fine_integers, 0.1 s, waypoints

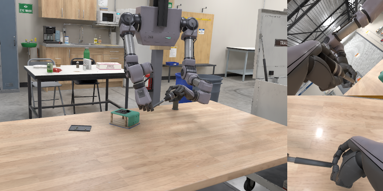R 542 -167 127, -40 39 -83, 91 2 -42, 0, tips 15 40 108, 21 52 110, 5 44 67, -12 41 60, -27 39 54. L 510 -51 188, 24 -87 -42, 6 45 -89, 25, tips 14 -28 124, 22 -68 125, 5 -68 125, -12 -43 56, -28 -40 51. Base. Camera 1993 -580 560, -94 24 -23, 23 97 6
54215,-16706,12730,-18698,-17411,361,0,1508,4048,10799,2128,5187,10958,500,4354,6726,-1152,4098,5994,-2743,3895,5416,50995,-5133,18808,-1127,24618,-15287,2531,1429,-2753,12380,2236,-6799,12498,500,-6769,12517,-1177,-4276,5557,-2767,-3982,5092,0,0,0

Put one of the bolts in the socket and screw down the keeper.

54286,-16629,12582,-19345,-17552,-1412,0,1599,4335,10609,2127,4783,10672,500,4353,6770,-1137,4090,6024,-2714,3783,5510,50907,-5080,18894,-1126,24637,-15276,1133,1960,-5862,11182,2149,-5138,12007,500,-5486,12021,-1159,-4221,5608,-2728,-3915,5139,-17,-57,-1
